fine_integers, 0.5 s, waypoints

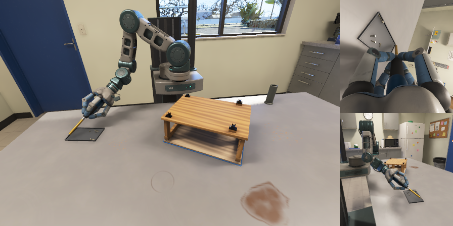R 335 -445 83, 55 -67 -49, -32 -72 62, 17, tips 0 -18 155, 19 0 155, 0 18 155, -19 0 155. Base. Camera 1024 -125 448, -86 10 -51, 14 99 -4
33507,-44520,8323,22102,-991,8632,1747,0,-1820,15478,1873,0,15511,0,1827,15518,-1859,0,15519,0,0,0

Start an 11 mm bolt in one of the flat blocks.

36183,-50093,15200,27820,-1180,4028,301,0,83,14373,-1358,0,13289,0,-1367,13316,1630,0,12923,5,-5,0
